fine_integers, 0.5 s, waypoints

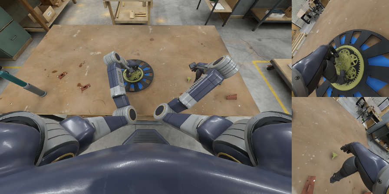R 473 -301 862, 0 1 -100, 99 -17 0, 96, tips 15 -12 123, 21 106 124, 4 106 125, -13 107 122, -28 104 102. L 575 97 772, -1 1 -100, -80 60 1, 31, tips 17 -16 107, 16 -79 109, 6 -44 66, -10 -41 59, -21 -41 53. Base. Head 0 64. Camera 96 0 1350, 44 0 -90, 0 -100 0
47331,-30053,86193,-24012,-20181,-39,9600,1497,-1196,12309,2111,10564,12424,395,10618,12530,-1254,10668,12163,-2815,10436,10223,57546,9692,77240,-14015,28112,206,3104,1652,-1564,10700,1594,-7911,10850,607,-4425,6635,-964,-4147,5916,-2133,-4088,5332,0,0,0,10,11112

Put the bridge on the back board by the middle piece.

47327,-30042,86208,-24013,-20181,-45,9600,1493,-1193,12310,2113,10562,12425,394,10616,12531,-1256,10666,12164,-2816,10434,10224,57572,9795,77621,-13942,27955,-180,3089,1642,-1604,10705,1565,-7905,10765,607,-4397,7267,-964,-4147,6116,-2133,-4088,5582,4,20,0,14,11112
